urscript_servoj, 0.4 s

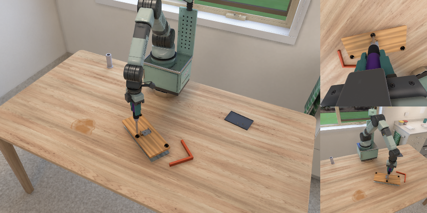R joints -9 36 3 96 -2 48 44, 504 62 239, 0 0 -100, -52 -85 0, 30. Camera 1369 608 1160, -68 -32 -66, -44 90 1
servoj([-0.1505, 0.6337, 0.0439, 1.6731, -0.0384, 0.8338, 0.7598])
rq_move(173)

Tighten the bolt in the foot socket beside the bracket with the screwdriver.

servoj([-0.1457, 0.6273, 0.0428, 1.7082, -0.0382, 0.8048, 0.7551])
rq_move(255)
